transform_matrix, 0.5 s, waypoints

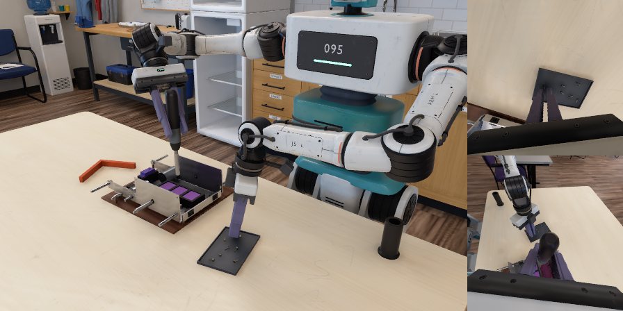R 444 -243 249, 21 61 -77, 94 -33 0, 30. L 426 -71 26, 12 -14 -98, 77 64 0, 9. Base. Camera 990 442 577, -67 -61 -42, -67 74 -1
right matrix: 0.253 0.944 0.213 0.444 0.724 -0.331 0.606 -0.243 0.642 0.001 -0.767 0.249; gripper: 0.030
left matrix: -0.629 0.768 0.121 0.426 0.754 0.641 -0.145 -0.071 -0.189 0.000 -0.982 0.026; gripper: 0.009
base: 0.000 0.000 0.000

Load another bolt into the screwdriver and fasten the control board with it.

right gripper: 0.000
left matrix: -0.637 0.761 0.125 0.426 0.747 0.649 -0.141 -0.072 -0.189 0.004 -0.982 0.018; gripper: 0.010
